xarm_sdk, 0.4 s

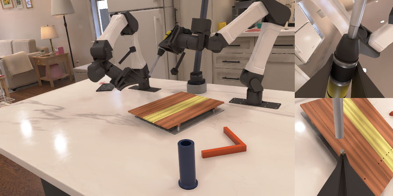R 300 -100 132, -27 76 -58, 63 60 49, 2. L 195 -55 260, -26 -96 10, 79 -15 60, 32. Camera 1110 585 411, -73 -60 -32, -61 79 -10
right.set_servo_cartesian([299.7, -100.0, 132.3, 139.9, -40.3, 162.2])
right.set_gripper_position(20)
left.set_servo_cartesian([194.9, -54.9, 259.6, 80.6, 52.8, -22.6])
left.set_gripper_position(359)

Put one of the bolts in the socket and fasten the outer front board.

right.set_servo_cartesian([289.2, -96.2, 137.9, 140.1, -40.6, 162.1])
right.set_gripper_position(0)
left.set_gripper_position(300)
